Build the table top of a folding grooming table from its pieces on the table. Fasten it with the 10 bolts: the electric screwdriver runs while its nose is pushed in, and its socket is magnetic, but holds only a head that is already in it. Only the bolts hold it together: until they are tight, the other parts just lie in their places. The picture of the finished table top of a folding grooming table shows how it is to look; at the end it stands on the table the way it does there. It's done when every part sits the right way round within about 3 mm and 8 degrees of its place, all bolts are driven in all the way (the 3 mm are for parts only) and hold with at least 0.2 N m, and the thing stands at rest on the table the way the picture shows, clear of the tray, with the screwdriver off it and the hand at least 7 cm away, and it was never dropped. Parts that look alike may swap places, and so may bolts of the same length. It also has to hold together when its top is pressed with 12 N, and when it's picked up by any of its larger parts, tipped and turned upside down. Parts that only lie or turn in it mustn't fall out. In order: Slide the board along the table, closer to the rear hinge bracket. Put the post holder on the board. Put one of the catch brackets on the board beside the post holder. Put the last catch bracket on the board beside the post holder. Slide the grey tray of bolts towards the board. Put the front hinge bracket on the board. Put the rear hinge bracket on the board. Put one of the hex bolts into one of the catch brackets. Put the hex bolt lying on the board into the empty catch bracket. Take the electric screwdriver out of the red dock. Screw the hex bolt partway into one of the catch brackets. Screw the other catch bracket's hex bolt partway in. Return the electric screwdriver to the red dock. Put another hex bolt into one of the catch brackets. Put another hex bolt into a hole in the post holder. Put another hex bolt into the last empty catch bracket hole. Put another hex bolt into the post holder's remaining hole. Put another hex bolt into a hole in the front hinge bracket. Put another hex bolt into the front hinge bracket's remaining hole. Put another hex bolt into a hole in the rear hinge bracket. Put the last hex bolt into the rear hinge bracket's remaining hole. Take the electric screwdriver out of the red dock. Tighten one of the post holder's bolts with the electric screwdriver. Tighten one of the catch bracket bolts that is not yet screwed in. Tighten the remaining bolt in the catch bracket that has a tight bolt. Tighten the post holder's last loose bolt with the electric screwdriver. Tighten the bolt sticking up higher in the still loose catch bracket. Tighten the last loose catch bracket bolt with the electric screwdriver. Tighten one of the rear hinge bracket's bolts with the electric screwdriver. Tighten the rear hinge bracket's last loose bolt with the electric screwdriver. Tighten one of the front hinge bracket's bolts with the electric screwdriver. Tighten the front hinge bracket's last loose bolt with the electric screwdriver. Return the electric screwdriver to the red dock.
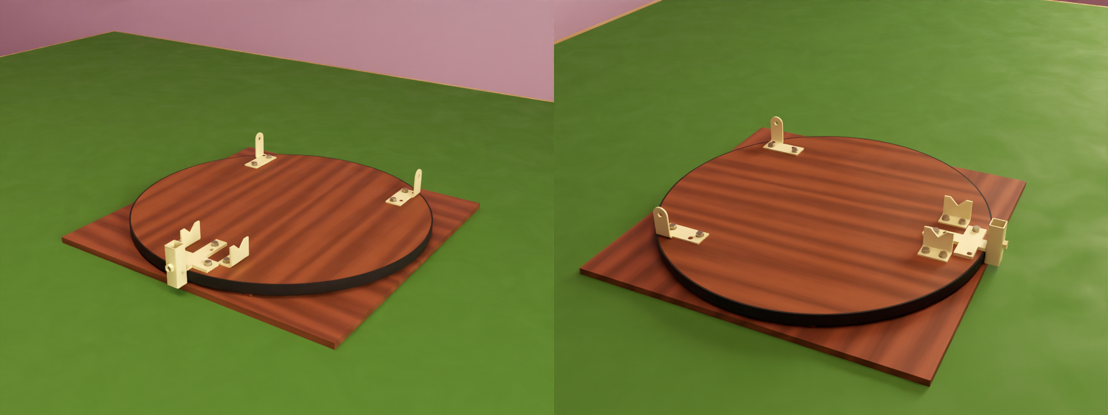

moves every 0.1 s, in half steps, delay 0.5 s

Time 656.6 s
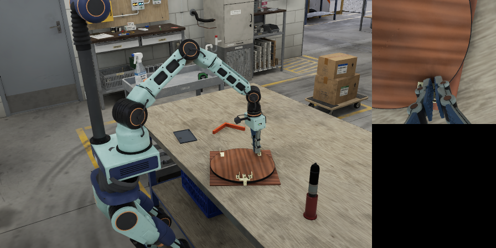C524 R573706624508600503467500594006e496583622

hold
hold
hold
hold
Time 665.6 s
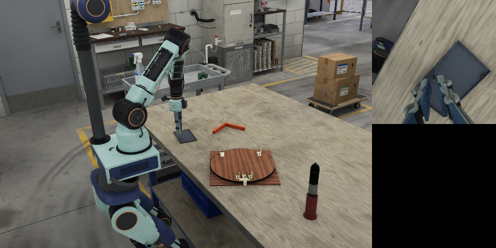C524 R479702682500600500527499596014e486570619

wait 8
R502504500
R506512498500498500500
R508520497
R512530495500498500500
R512536495500496500500
R508530499
R504520498
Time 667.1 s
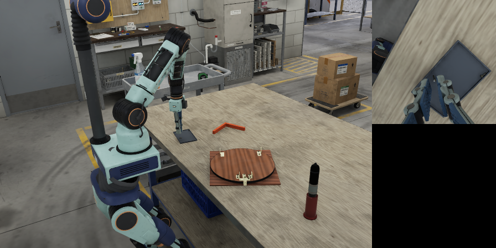C524 R479702682500600501528499596014e486570619

R500512500
R500506500
hold
R500502500500500500493
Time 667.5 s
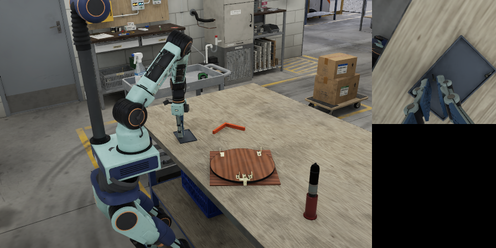C524 R482708681500600500525500597014e489574621

R500502500500500500493
R500502500500500500494
hold
hold
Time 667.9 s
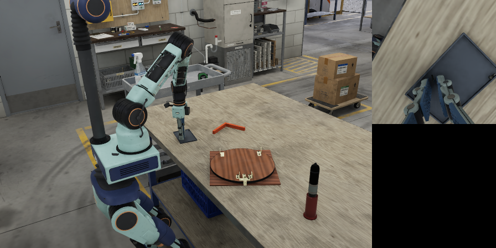C524 R482711681500600500525500597013e489576622

hold
hold
hold
hold
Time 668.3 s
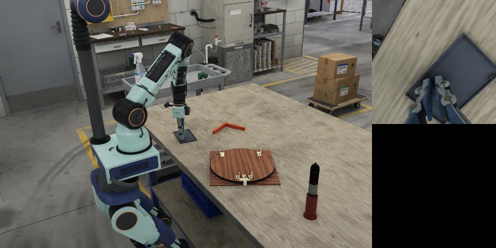C524 R482711681500600500525500597006e489576622

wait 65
R500498500
R500488500
R500470500500502500500
R502450500500504500500
R511446491500518500500
R528458474500544500500
R539474460500566500500
R543484457500578502500
R543490457500580502500
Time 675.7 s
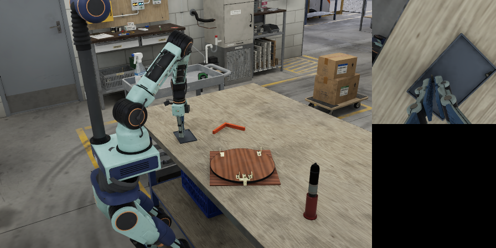C524 R482707681500600500526499597006e489574620

R545494455498578500500
R547494455498580500500
R545492457500580500500
R545494457500578500500
